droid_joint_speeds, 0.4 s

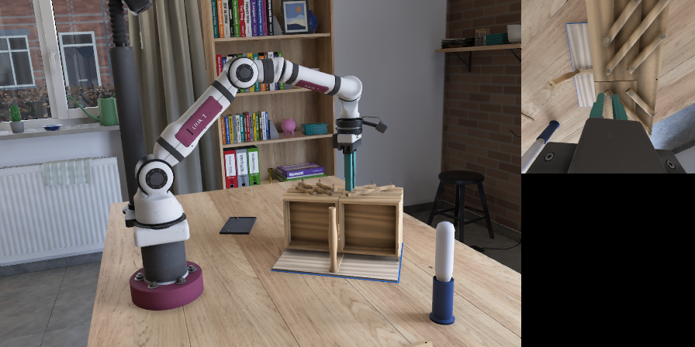R joints -3 40 68 -24 85 -160, 491 25 199, 0 0 -100, 67 74 0, 15. Camera -18 -1036 523, 24 94 -23, 96 -26 -6

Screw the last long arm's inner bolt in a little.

[0.00, 0.00, 0.03, 0.02, -0.05, 0.01, 0.81]
